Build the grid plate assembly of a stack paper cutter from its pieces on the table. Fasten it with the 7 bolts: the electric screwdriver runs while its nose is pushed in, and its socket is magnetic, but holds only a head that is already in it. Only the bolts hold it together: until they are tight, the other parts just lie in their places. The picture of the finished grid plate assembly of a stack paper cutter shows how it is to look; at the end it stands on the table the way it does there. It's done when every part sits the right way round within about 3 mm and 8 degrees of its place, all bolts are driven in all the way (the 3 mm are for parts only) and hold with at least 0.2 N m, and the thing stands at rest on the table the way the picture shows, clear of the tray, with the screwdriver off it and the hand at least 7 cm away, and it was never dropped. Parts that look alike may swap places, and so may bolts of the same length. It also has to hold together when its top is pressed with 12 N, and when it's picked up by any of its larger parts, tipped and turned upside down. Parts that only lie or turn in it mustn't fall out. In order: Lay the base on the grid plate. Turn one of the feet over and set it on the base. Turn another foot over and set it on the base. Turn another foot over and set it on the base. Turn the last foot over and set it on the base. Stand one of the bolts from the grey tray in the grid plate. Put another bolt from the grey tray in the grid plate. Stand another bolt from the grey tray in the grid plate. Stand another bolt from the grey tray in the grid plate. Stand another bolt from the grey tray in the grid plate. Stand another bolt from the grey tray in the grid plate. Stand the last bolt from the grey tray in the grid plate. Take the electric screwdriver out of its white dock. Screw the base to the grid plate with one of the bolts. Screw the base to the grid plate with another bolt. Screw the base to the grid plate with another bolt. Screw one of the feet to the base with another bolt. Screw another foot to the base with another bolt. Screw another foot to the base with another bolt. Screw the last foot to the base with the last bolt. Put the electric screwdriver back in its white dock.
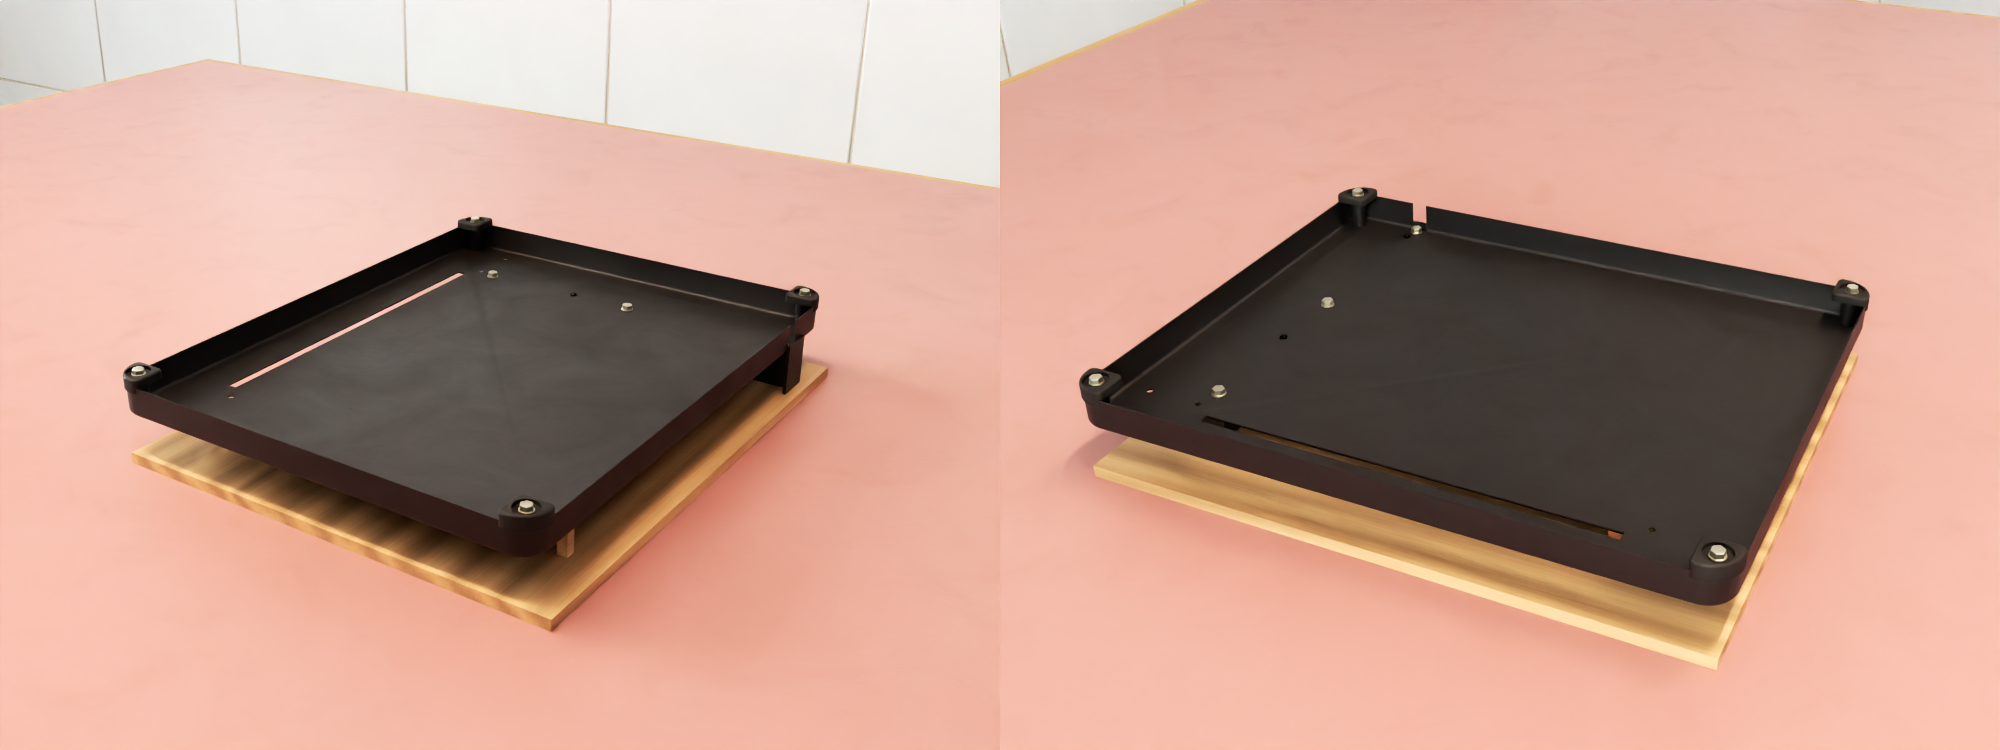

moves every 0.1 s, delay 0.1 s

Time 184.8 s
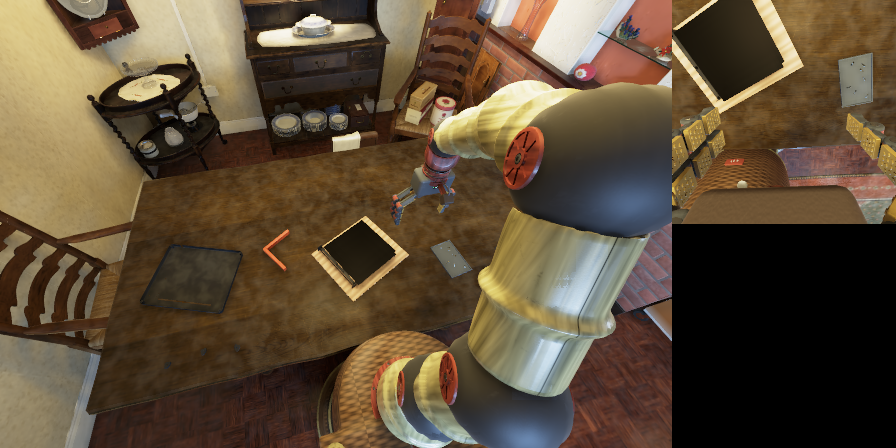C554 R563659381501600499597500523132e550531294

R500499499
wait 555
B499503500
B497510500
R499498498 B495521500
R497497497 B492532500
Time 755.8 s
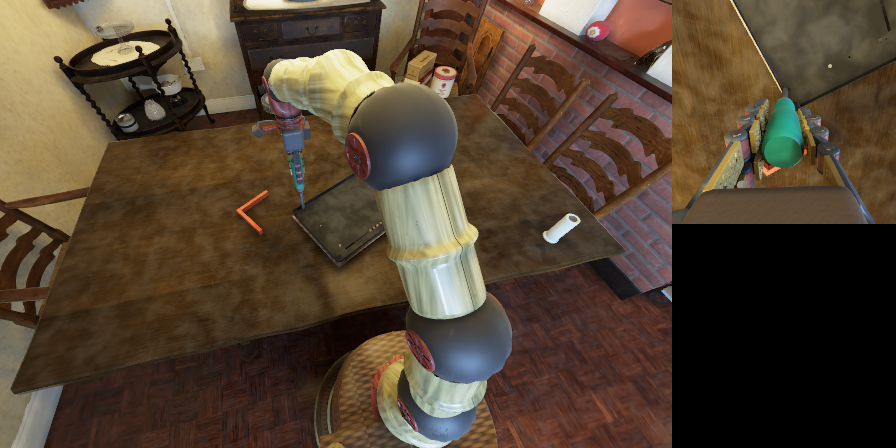C554 R474641405500600501525501403034e519541315

hold
hold
R502502499
hold
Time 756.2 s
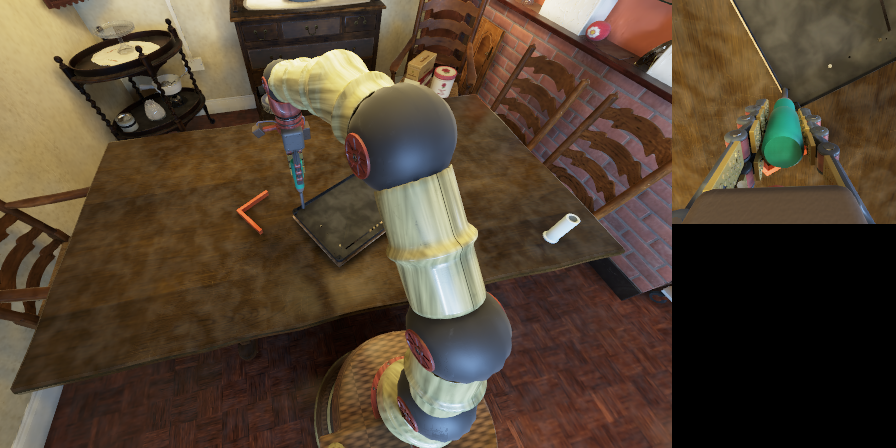C554 R474641405501600501525501403034e519541315

hold
hold
R501502499
hold
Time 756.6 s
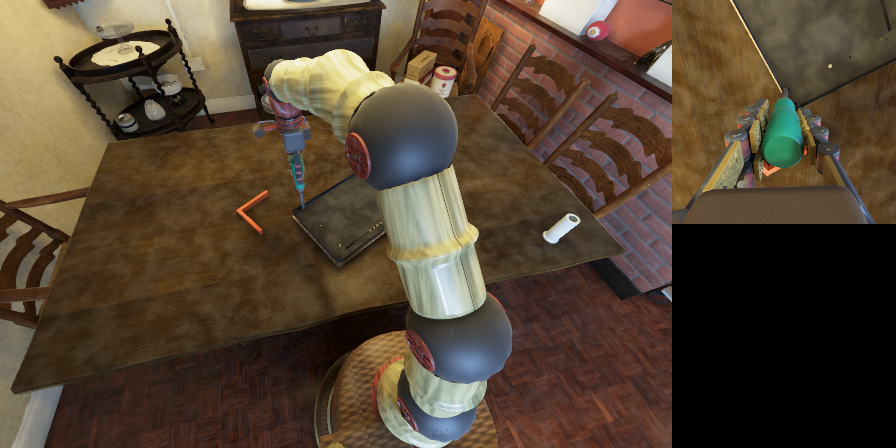C554 R474641405500600501525501403034e519541315

hold
hold
hold
R501502499
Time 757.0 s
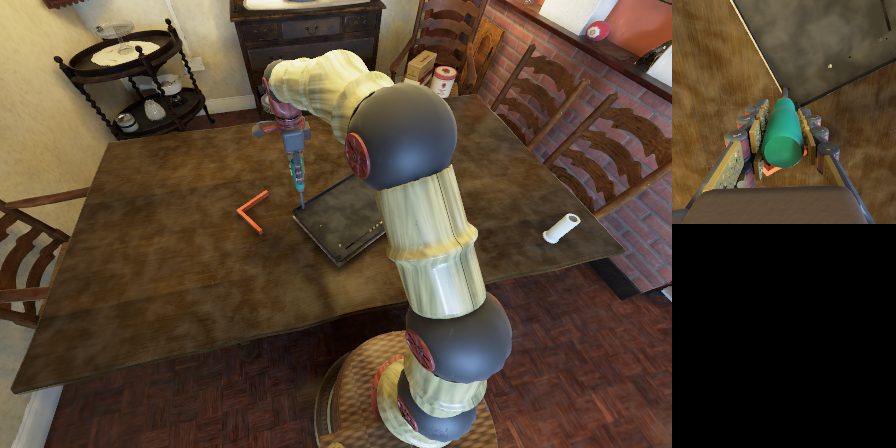C554 R474641405500600501525501403034e519541315

hold
hold
hold
R502502499
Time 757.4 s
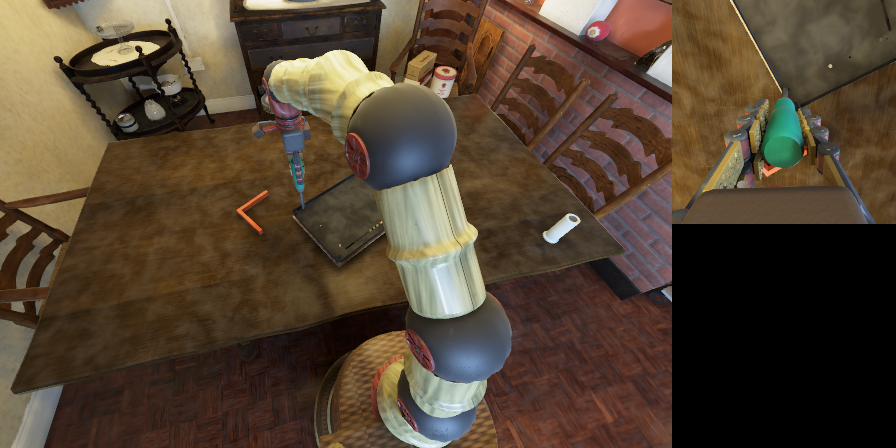C554 R474641405501600501525501403034e519541315

hold
hold
R501502499
hold
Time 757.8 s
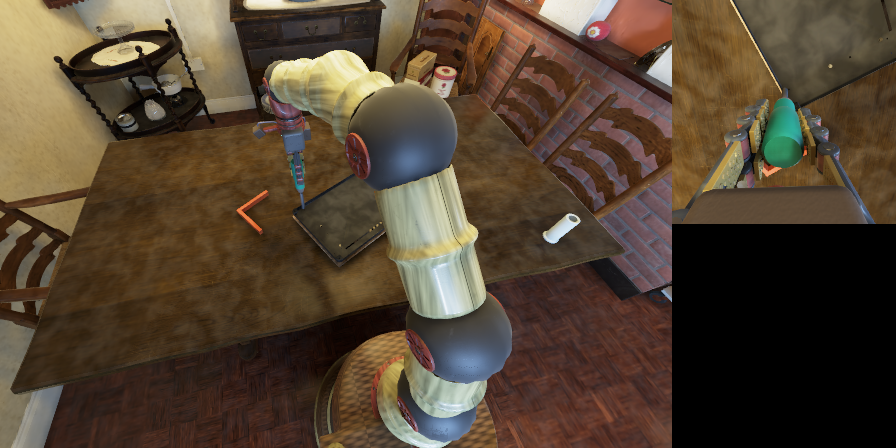C554 R474641405500600501525501403034e519541315

hold
R501502499500501500500
hold
hold
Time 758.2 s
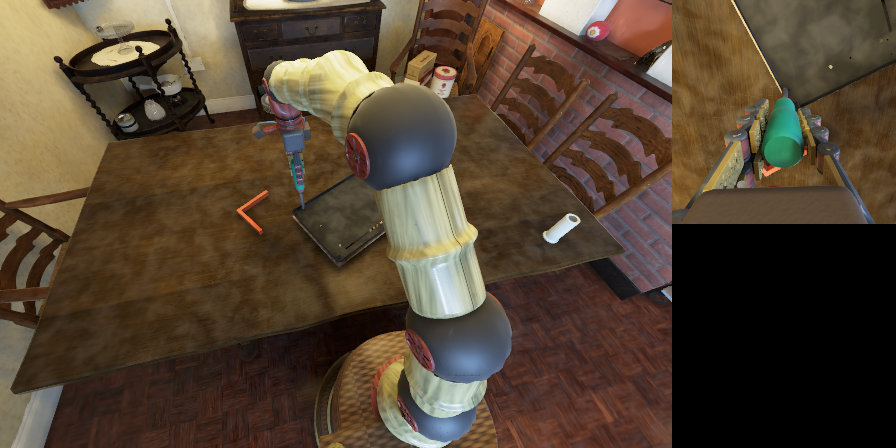C554 R474641405500600501525501403034e519541315

hold
hold
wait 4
R501487499
R501464499
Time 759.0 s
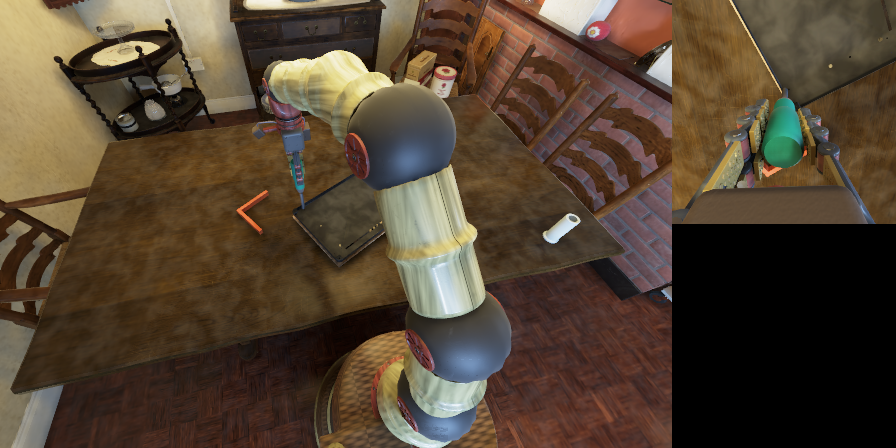C554 R473641405501600501524501403034e519541315

R501459499
R502471499
R502492498
hold
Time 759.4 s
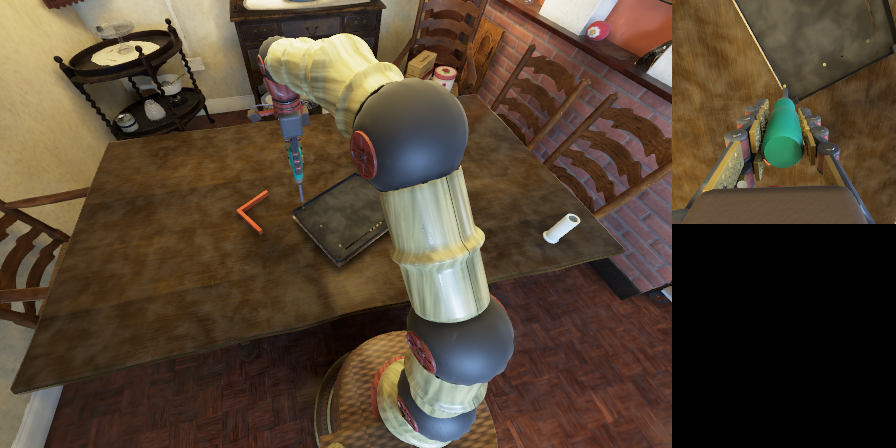C554 R474630404501600501524501403034e521539313

hold
hold
hold
hold
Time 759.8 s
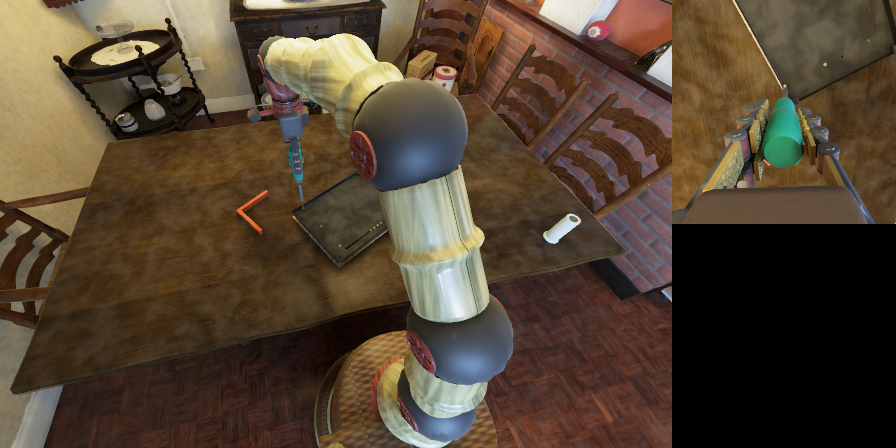C554 R474630404501600501524501403034e521539312

hold
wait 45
R505497498500499500500
R513495495500498500500
R525494490500496500500
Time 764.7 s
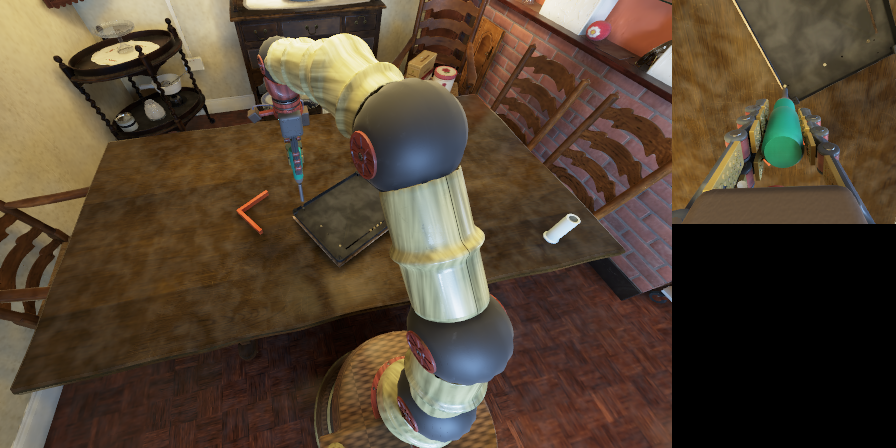C554 R474630404501600501525501403034e521539312

R539494485500494500500
R549495481500493500500
R554496479500492500500
R555497479500492500500
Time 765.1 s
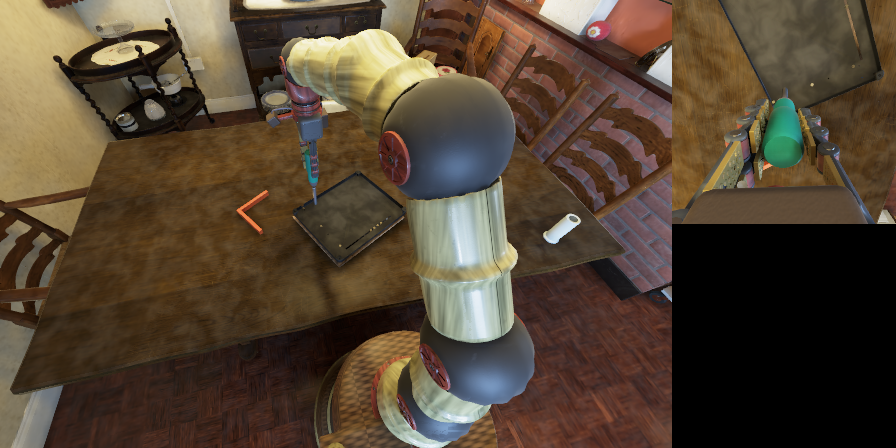C554 R488629399500600501532501405034e528534305

R556499479499493499500
R556500479499493499500
R554500479499493499500
R551501480500494499500
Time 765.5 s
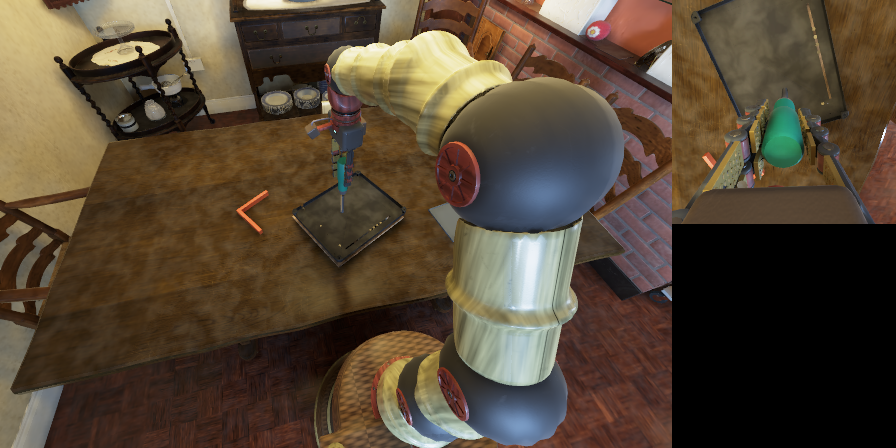C554 R510629391500600501542501409034e537530294

R548504482500495499500
R539507486
R527508490499498499500
R515506493
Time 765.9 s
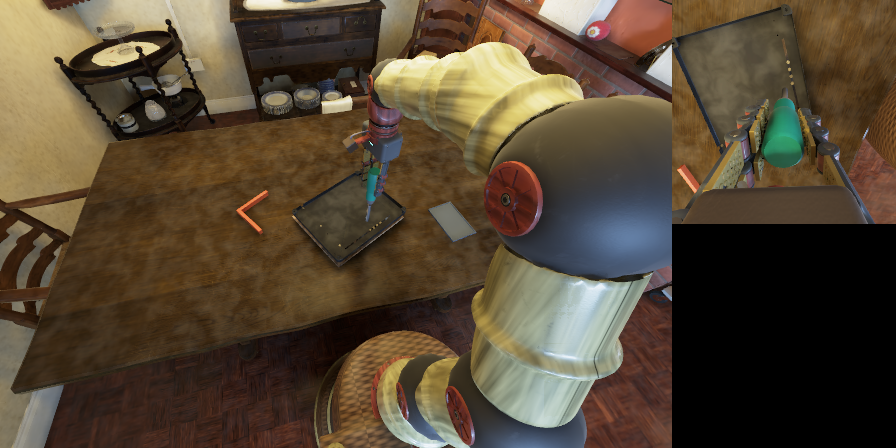C554 R529632385500600501548501412034e542528286

R506503497
hold
hold
hold
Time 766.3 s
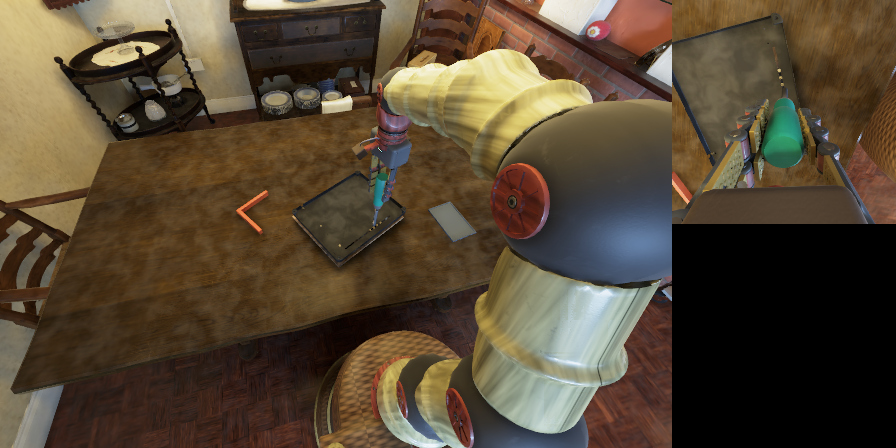C554 R533634383501600500549500413034e543528285

R501497499
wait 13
R499501498
R496507498501499500500
R493512497
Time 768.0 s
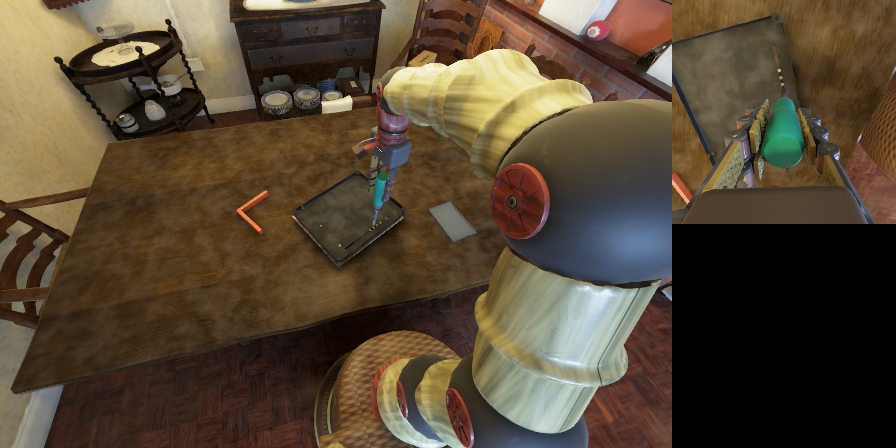C554 R532634383501600500549500413034e543528285

R495508498
R498502498
hold
hold
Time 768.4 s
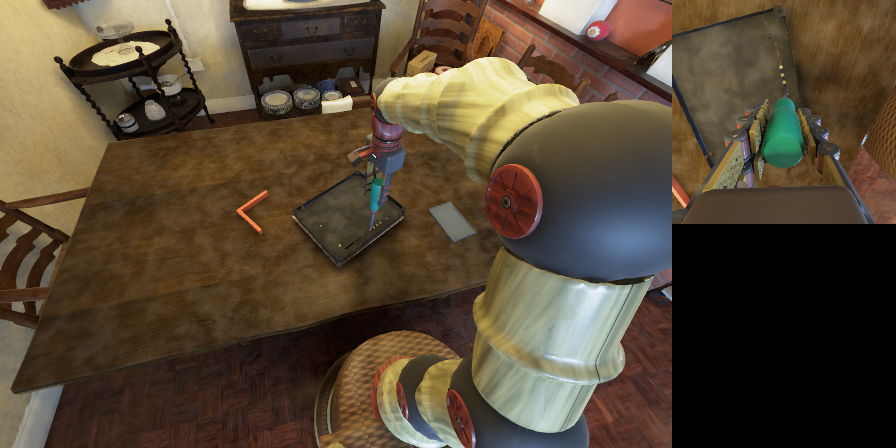C554 R530638383501600501550501413034e543529286

hold
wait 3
R501498499
R501501499
R501505499
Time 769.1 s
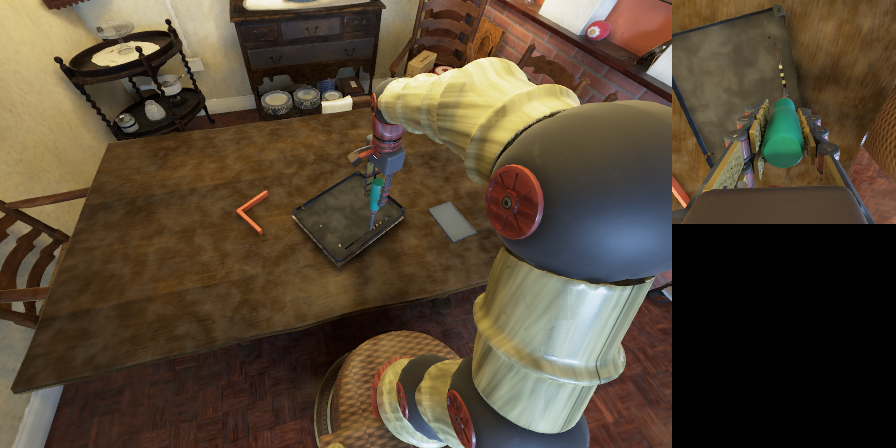C554 R530638382501600501550501413034e542529286

R501505499
hold
hold
hold
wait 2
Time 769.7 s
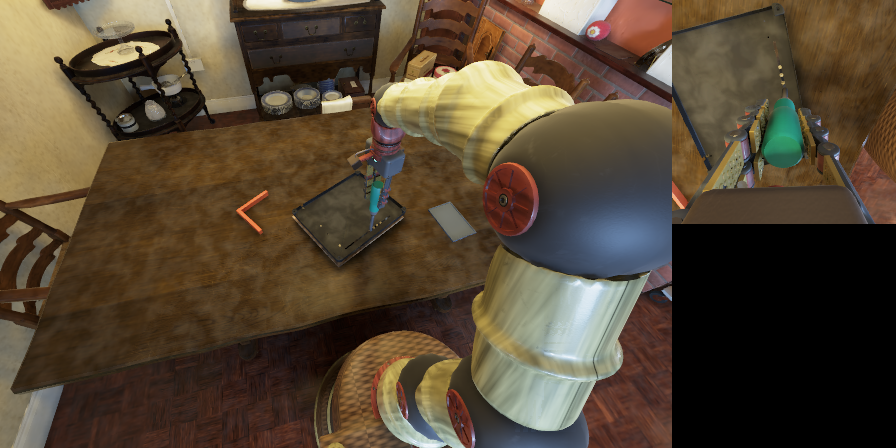C554 R530641382501600501550500413034e542529286

hold
hold
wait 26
R501497499
R501494499
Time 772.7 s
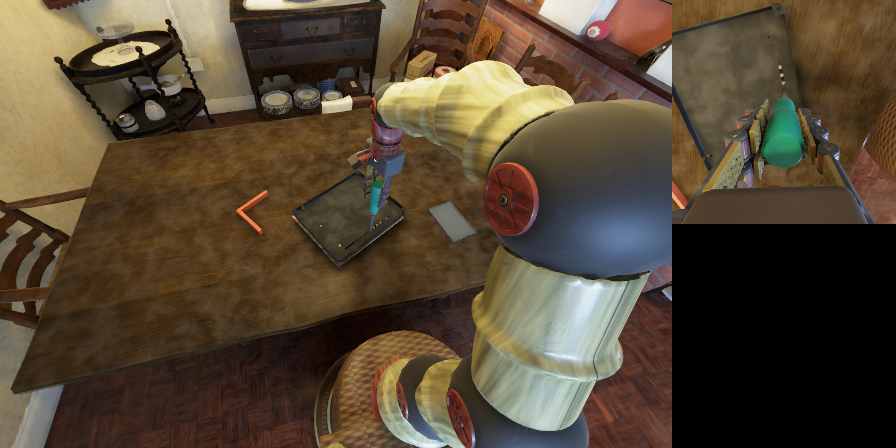C554 R530641382501600501550501413034e542529286

R501491499
R501486499
R500483499
R495479500
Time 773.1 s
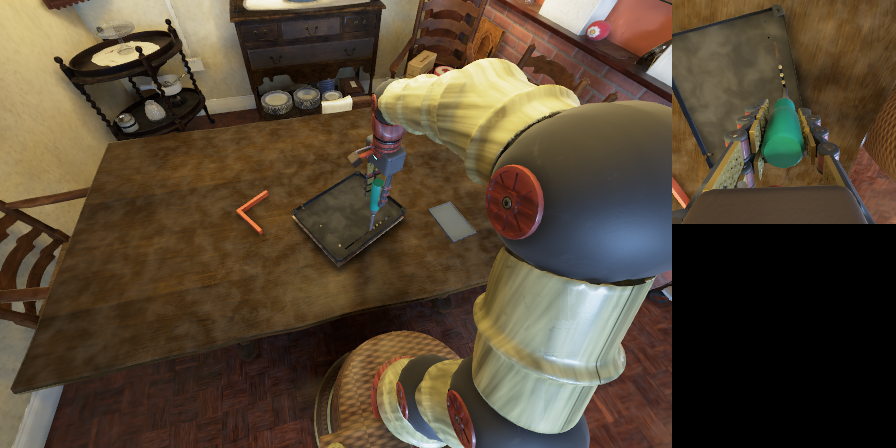C554 R530638382501600501550501413034e543529285

R487477503500499500500
R474478507
R461483511499499501500
R451489514499499501500
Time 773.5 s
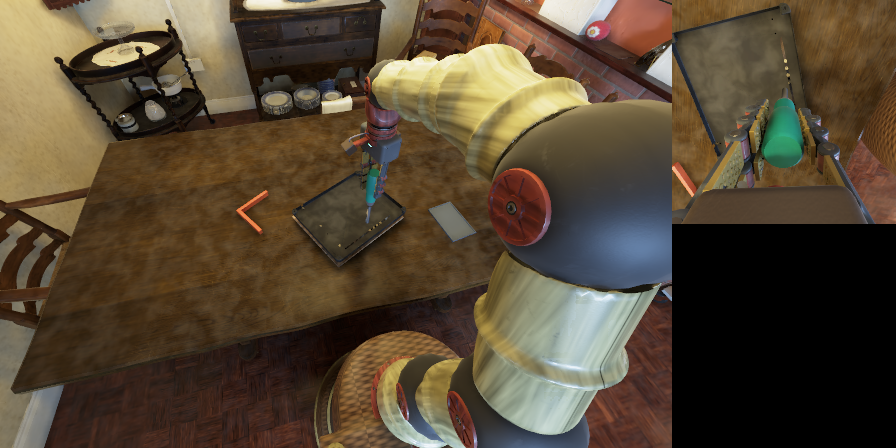C554 R525630384501600501551501414034e541528285

R446494515500498501500
R446497515
R448497515
R449496515
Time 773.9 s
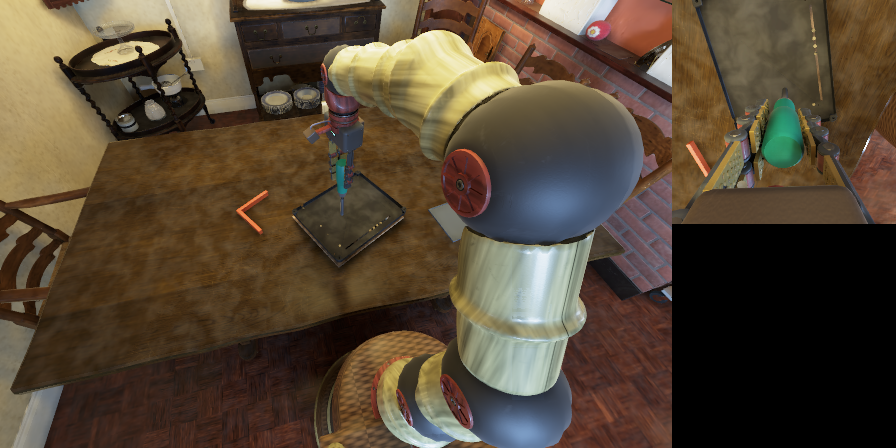C554 R504628390501600500552500415034e535530293

R449496515501501501500
R449497514
R450498513500501501500
R458499511500501501500
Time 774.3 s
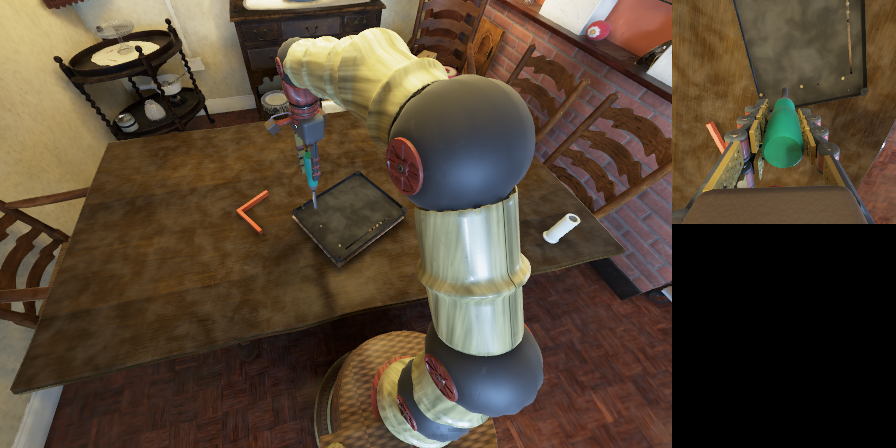C554 R485627395501600501551500414034e526534303

R471498508
R485498505501501501500
R495496501
hold
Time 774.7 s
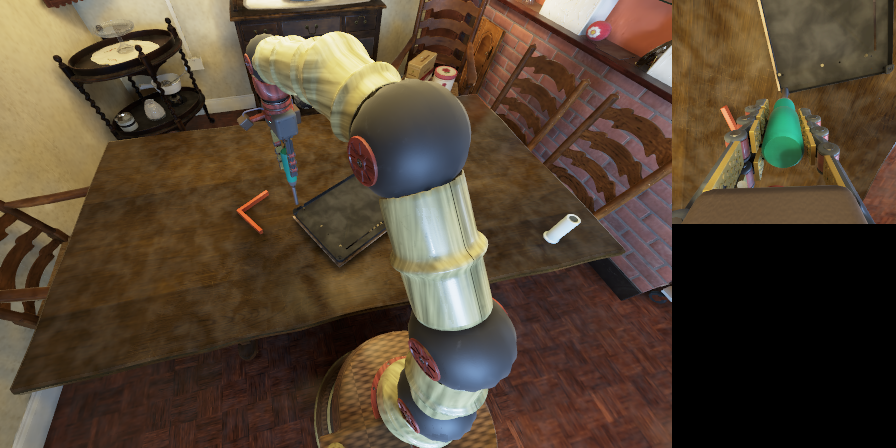C554 R469628399501600500550500414034e520538309

hold
hold
hold
hold
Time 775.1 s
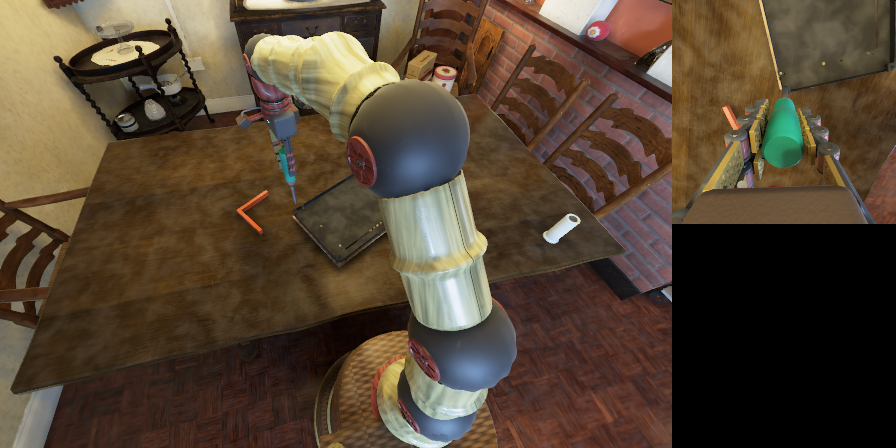C554 R469627399501600501550500413034e520538309

hold
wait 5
R501498499
R499503497
R497510494
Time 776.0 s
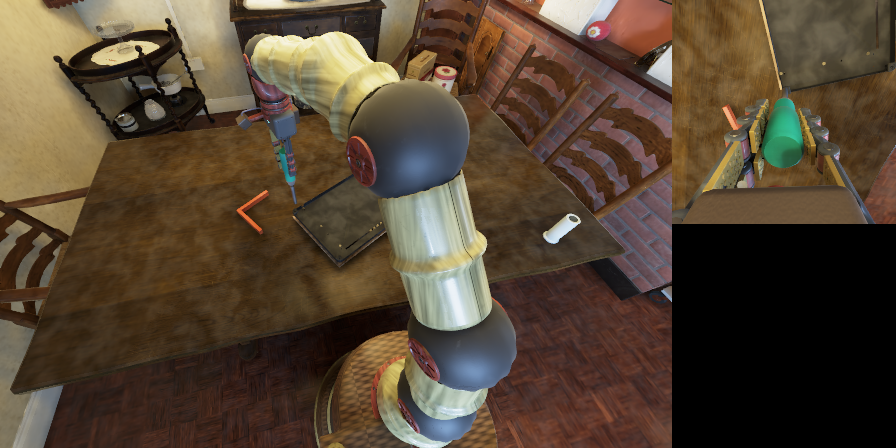C554 R469628399501600501550500413034e520538309

R497512493
R499506495
hold
R501497499
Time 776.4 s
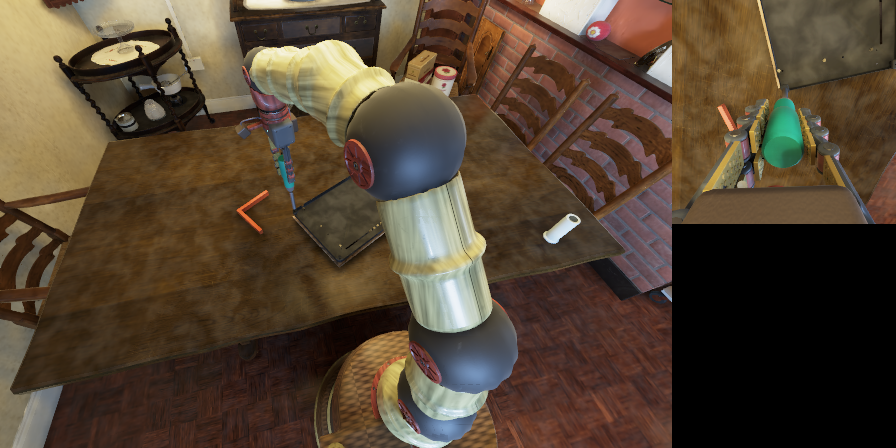C554 R467632398501600501550500413034e519538309

hold
R501498499
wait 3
R501498499
R501501499
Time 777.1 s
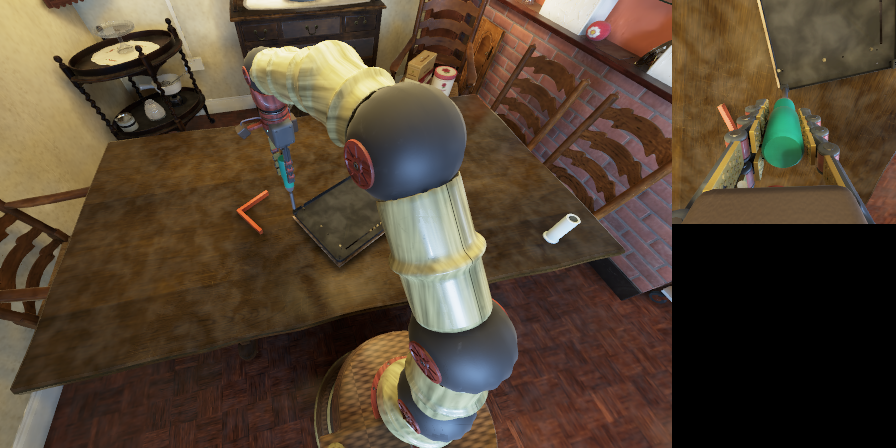C554 R467632398501600501550500413034e519538309

R501504499
R501503499
hold
hold
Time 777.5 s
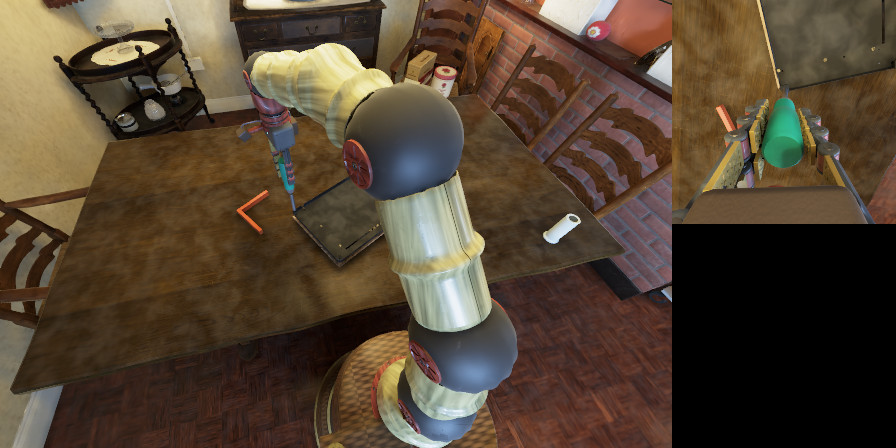C554 R467634397501600501550500413034e519538309

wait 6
R502498500
R502498501
hold
hold
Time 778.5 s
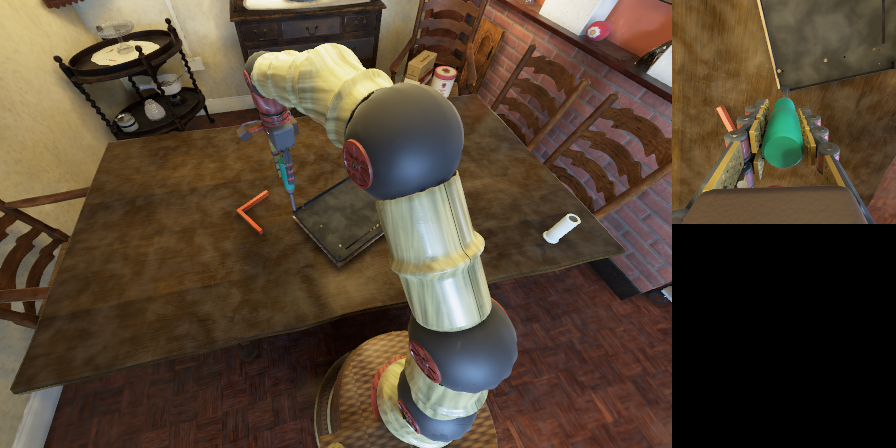C554 R467634398501600501550500413034e519539309

hold
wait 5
R502498499
R502499499
hold
